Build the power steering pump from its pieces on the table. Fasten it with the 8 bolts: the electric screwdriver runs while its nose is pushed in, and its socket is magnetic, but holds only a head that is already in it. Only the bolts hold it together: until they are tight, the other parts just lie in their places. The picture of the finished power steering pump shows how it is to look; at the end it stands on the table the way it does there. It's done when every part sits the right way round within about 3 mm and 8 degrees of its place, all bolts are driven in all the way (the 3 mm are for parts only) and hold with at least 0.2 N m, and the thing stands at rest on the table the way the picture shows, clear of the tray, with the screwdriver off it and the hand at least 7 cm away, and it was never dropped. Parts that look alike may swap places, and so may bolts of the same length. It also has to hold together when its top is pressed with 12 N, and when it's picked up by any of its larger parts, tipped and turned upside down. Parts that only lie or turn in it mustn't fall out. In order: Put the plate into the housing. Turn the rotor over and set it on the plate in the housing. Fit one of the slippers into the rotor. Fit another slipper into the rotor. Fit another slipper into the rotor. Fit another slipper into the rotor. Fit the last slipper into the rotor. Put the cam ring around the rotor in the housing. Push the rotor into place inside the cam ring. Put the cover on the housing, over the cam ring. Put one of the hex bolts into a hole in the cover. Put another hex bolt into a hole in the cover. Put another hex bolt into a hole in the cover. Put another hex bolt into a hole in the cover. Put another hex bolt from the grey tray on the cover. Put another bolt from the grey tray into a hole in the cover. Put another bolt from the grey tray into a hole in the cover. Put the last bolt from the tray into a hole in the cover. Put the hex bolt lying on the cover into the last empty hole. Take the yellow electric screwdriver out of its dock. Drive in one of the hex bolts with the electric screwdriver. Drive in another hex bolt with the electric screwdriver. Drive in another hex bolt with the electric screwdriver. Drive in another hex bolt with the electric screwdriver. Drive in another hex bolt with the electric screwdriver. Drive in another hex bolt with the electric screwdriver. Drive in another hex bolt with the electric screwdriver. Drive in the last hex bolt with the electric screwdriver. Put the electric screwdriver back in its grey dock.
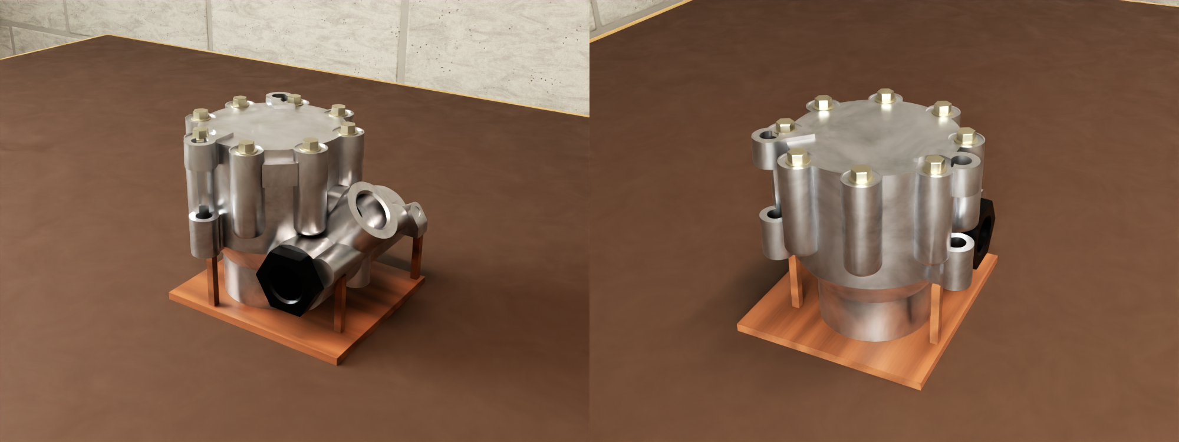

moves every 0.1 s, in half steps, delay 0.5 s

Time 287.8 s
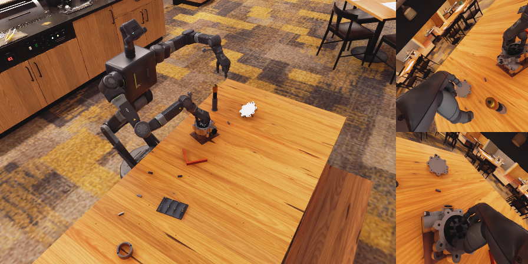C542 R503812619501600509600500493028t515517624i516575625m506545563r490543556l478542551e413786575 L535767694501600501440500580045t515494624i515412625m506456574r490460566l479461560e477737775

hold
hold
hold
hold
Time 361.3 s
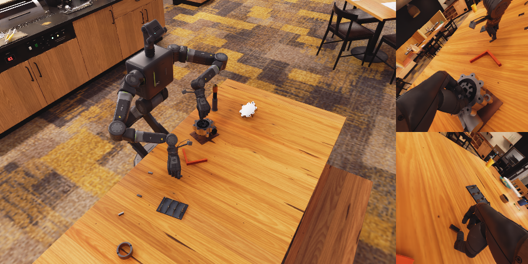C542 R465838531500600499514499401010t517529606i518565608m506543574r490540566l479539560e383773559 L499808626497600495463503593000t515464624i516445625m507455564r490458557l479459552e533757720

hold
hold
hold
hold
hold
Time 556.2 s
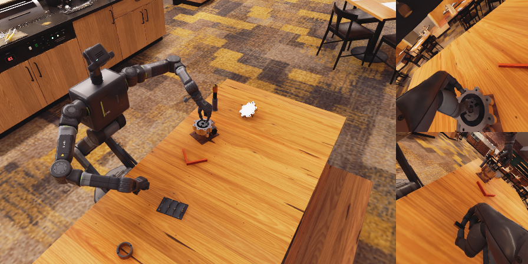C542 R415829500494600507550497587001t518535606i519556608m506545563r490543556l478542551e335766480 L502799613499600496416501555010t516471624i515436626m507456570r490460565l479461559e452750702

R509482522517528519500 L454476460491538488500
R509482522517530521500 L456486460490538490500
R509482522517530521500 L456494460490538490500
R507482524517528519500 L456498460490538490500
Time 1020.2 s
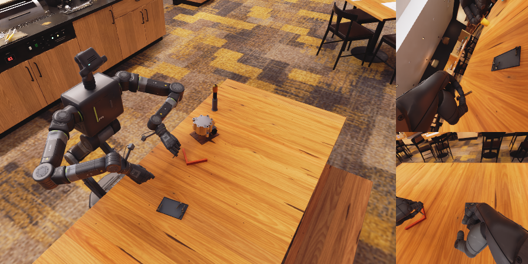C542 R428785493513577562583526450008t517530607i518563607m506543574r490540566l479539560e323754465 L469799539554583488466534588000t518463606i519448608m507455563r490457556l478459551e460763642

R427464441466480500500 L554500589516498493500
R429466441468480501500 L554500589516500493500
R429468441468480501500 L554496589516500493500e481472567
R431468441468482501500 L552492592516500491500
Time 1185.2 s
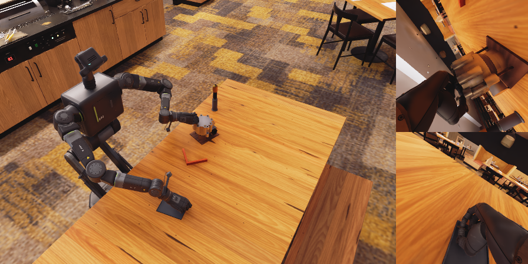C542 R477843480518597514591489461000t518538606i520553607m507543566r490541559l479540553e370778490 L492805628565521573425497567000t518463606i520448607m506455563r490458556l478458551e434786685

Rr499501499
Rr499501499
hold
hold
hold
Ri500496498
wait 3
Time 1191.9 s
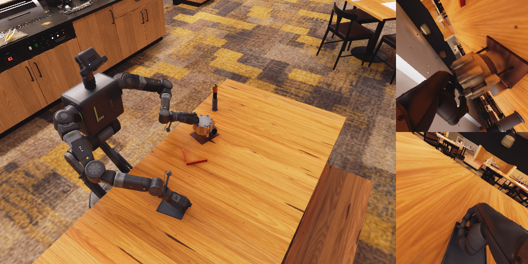C542 R476839480518597514591489461000t518537607i519553607m507545563r490543556l478542551e369776488 L492805627565521573425497567001t518466606i520445608m506455563r490458556l478458551e434786685

R481486515526514509500 L483480477508508506500m500501504r500500503l500500502
R479486517532518511500 L485494473514514511500m500500503r500500503l501501503
R479482521534520512500 L485504467519520515500
R477486521535520512500 L484506463521522517500
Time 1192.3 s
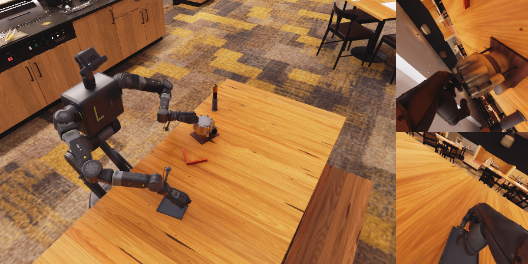C542 R476831481517597517591491459000t518537607i519553608m507545563r490543556l478542551e367772485 L489800625565521573426497567008t518470606i519437608m506456570r490460562l478460556e436787683

R475484521535520512500 L482504459521524519500
R473484519535520512500 L482504459523526519500
R473482521533520514500 L484506459523526519500
R475482523533520516500e490492492 L482506459523526519500
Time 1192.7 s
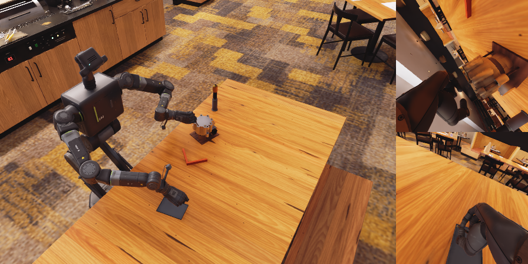C542 R472828485514593534586506449000t518537607i519553608m507545563r490543556l478542551e366772484 L487798619569519569432487572009t517470606i518436608m506456574r490460566l479461559e438787680

R475482523533518516500i501495497 L480504457523528517500
R475482523533518518500t500504498 L478502455521530515500
R473484525533518518500 L478500455521532513500
R473484525533518518500 L476498457520532511500
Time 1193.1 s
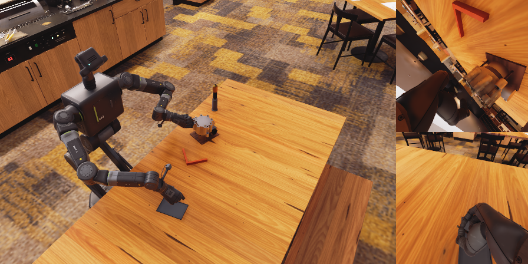C542 R468825490512584553577526441000t518537607i519553608m507545563r490543556l478542551e363773482 L484800611578519560447467579009t517470606i518436608m506456574r490460566l479461559e440787677

R471484525533518518500 L474498459520532509500
R471482527533518520500 L472498459520534509500
R473484527533518520500 L474496459520534509500
R475484527533516520500 L474496459520534511500
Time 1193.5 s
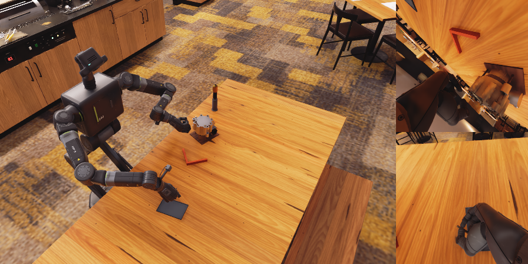C542 R463821495511571569565547440000t518537607i519553608m507545563r490543556l478542551e361772481 L481801602587519546468450581009t517470606i518436608m506456574r490460566l479461559e442787673

R475484527531516519500 L474496459518534511500
R473482527531516519500 L474496457518534509500e517484481
R471484527531514523500 L474496457520534509500
R471486527531512525500 L472496457520534509500
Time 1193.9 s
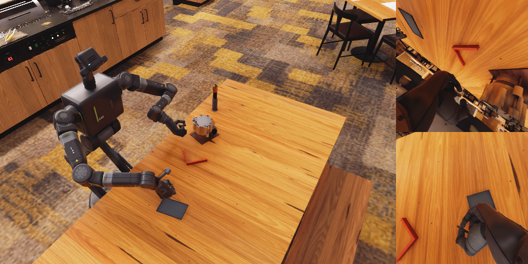C542 R458818500513556582550568446000t518537607i519553608m507545563r490543556l478542551e359773479 L476800593594520528490438578009t517470606i518436608m506456574r490460566l479461559e444786670

R471484527531512525500 L472498459518536509500
R471484527531512525500 L470496461516536505500
R471482529531510527500e492500496 L468494462514536503500
R471484529529510527500 L464494462514538503500
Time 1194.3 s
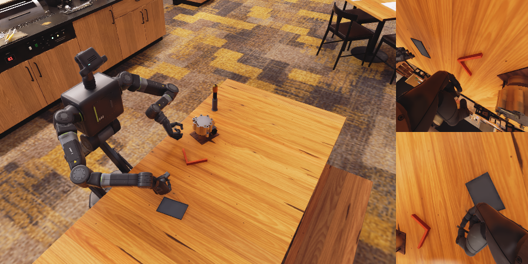C542 R453815506516539591534584458000t518537607i519553608m507545563r490543556l478542551e356774479 L471800584597523509511428569009t517470606i518436608m506456574r490460566l479461559e447783666

R471482531529510527500 L464494464512538503500
R471482531529510527500 L464492466510538500500
R470484533531508527500 L464492466510538500500
R470484533529508527500 L464492466510540500500
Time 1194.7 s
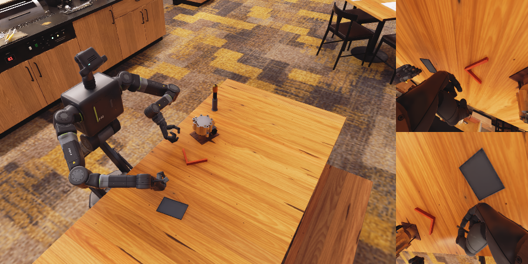C542 R448811511518523596515596474000t518537607i519553608m507545563r490543556l478542551e355775479 L466800575596527488529422555009t517470606i518436608m506456574r490460566l479461559e450782661

R473482531529506529500 L466492464510538500500
R471480531529504531500 L464492464510538500500
R471480531527502531500 L464492466510538500500
R471480531525500529500 L463492468512540501500
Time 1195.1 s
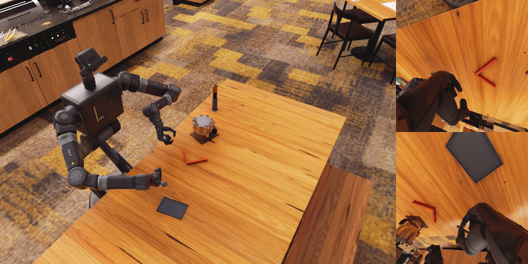C542 R442808517522507597495600494000t518537607i519553608m507545563r490543556l478542551e353777478 L459799567589530466542418540009t517470606i518436608m506456574r490460566l479461559e452780658

R473482531523500527500 L462490466510540498500
R477484527521500525500 L460488466508540498500
R479488521517500521500 L459488468508538498500
R485490513511500513500 L457488470506540500500
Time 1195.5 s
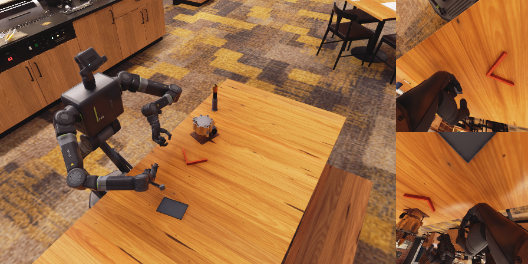C542 R437804523526494596475596513000t518537607i519553608m507545563r490543556l478542551e351779479 L452798559578533447550416522009t517470606i518436608m506456574r490460566l479461559e454777654

R492494508506500506500 L457488474504540498500
L457488478504540498500
L457488478504540498500
L457488476502540498500
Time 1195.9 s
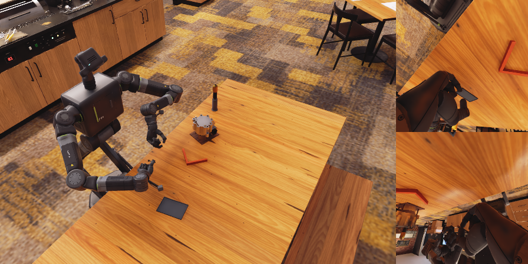C542 R432801528528485595459587526000t518537607i519553608m507545563r490543556l478542551e350781479 L443796551561536430553415502009t517470606i518436608m506456574r490460566l479461559e456775649

L455488474502540498500
L461492468502536498500
L476504453502526500500
L491514444502516500500
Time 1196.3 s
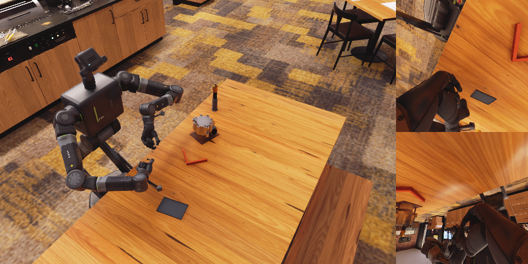C542 R431800529529483594456585528000t518537607i519553608m507545563r490543556l478542551e349782479 L434794546541538417550415485009t517470606i518436608m506456574r490460566l479461559e457772645

L500518446
L504514460500504500500
L503508482
hold
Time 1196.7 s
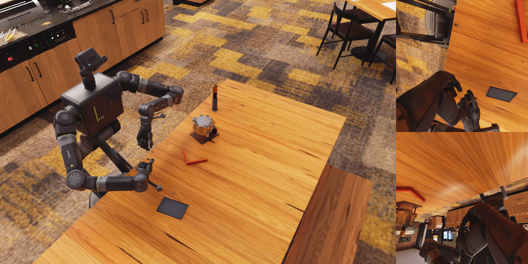C542 R431800529528483594456585528000t518537607i519553608m507545563r490543556l478542551e350782479 L427793538521539410544414473009t517470606i518436608m506456574r490460566l479461559e458771638

hold
hold
hold
hold
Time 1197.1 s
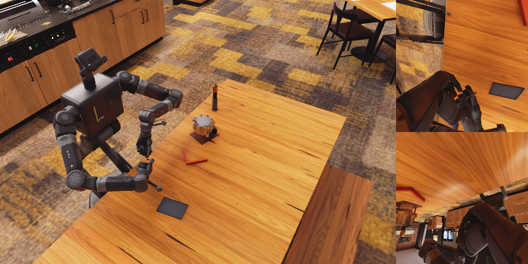C542 R431800529528483594456585528000t518537607i519553608m507545563r490543556l478542551e349782479 L427797530517540410543415470009t517470606i518436608m506456574r490460566l479461559e457772631

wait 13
Rt499504498
hold
hold
hold
Rt500504498
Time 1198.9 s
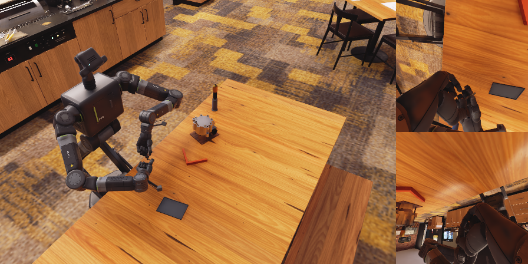C542 R431800529528483594456585528000t518537607i519553608m507545563r490543556l478542551e349782479 L427797530517540410543415471009t517470606i518436608m506456574r490460566l479461559e457772632

hold
hold
hold
hold
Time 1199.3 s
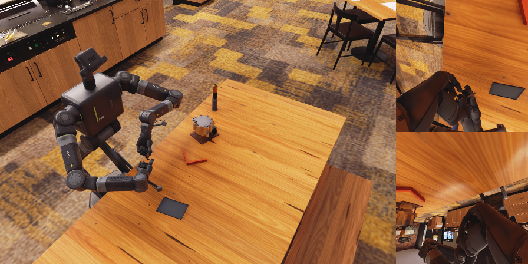C542 R431800529528483594456585528000t517537607i519553608m507545563r490543556l478542551e349782479 L427797530517540410543415471009t517470606i518436608m506456574r490460566l479461559e457772632

Rt500505498
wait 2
Rt500504498
L500500498
L502500490502498506500
L503502482501496512500
L505504478502498510500
L505506482502500506500
L503504486500500502500
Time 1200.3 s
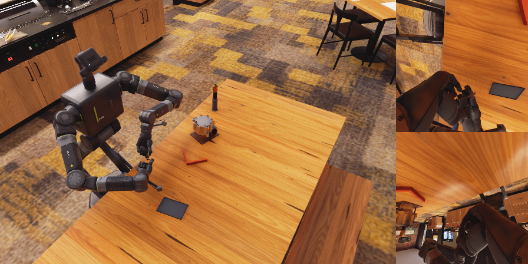C542 R431800529528483594456585528000t517537607i519553608m507545563r490543556l478542551e349782479 L427797530517540410543415471009t517470606i518436608m506456574r490460566l479461559e457772632

L500502490
hold
R498498502
Lt500499500i500502500
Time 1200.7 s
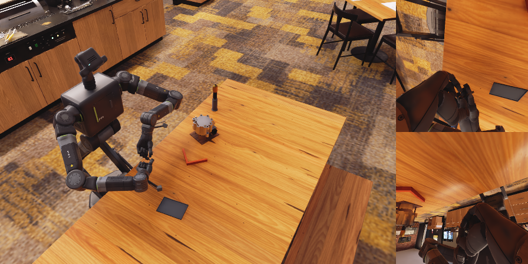C542 R431800529528483594456585528000t517537607i519553608m507545563r490543556l478542551e349782479 L428798526516542411548418470009t517470606i518436608m506456574r490460566l479461559e456773629

Lt500495500i500505500
hold
Li501505500
Lt501498500i501505500
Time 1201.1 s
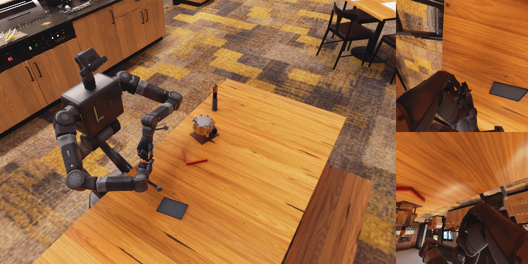C542 R431800529528483594456585528000t518537607i519553608m507545563r490543556l478542551e349782479 L428799524516542411549418470009t517470606i518436608m506456574r490460566l479461559e456773628

Li501505500
Lt501498500i500500499
Rt500504498 Lt500497500
Lt500497500
Lt500497500
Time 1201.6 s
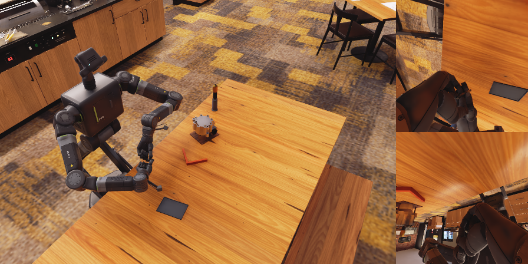C542 R431800529528483594456585528000t518537607i519553608m507545563r490543556l478542551e349782479 L428799524516542411549418470001t517465606i518442608m507456574r490460566l479461559e456773628

Lt500496500
Lt500501500
Lt500499499i500503499m500500499r500500499l500500499
Ri501496498 Lt501497497i501505498m500500497r500500497l500500497
